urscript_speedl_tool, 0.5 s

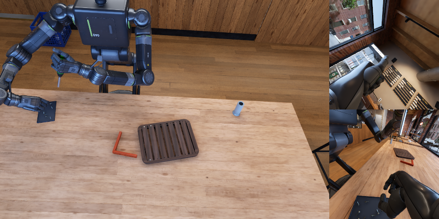R -617 1016 787, 12 89 43, 99 -9 -9, 4, tips 18 33 107, 18 60 108, 6 43 74, -10 40 66, -21 39 60. L -462 672 828, -74 -38 56, 42 38 82, 0, tips 66 -94 79, 22 -38 73, 5 -35 71, -11 -29 64, -28 -40 73. Base. Camera 1881, 4 79 61, 100 -6 0

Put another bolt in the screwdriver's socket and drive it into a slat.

speedl(in_tool([-0.045, -0.064, 0.092, 0.28, -0.39, -0.32]), a=5) # right
rq_move(246) # right
set_thumb([0.000, 0.000, 0.000]) # right
set_index([0.000, 0.000, 0.000]) # right
set_middle([0.000, 0.000, 0.000]) # right
set_ring([0.000, 0.000, 0.000]) # right
set_little([0.000, 0.000, 0.000]) # right
speedl(in_tool([0.000, 0.000, 0.000, 0.00, 0.00, 0.00]), a=5) # left
rq_move(255) # left
set_thumb([0.000, 0.000, 0.000]) # left
set_index([0.000, 0.000, 0.000]) # left
set_middle([0.000, 0.000, 0.000]) # left
set_ring([0.000, 0.000, 0.000]) # left
set_little([0.000, 0.000, 0.000]) # left
set_base([0.000, 0.000, 0.000])
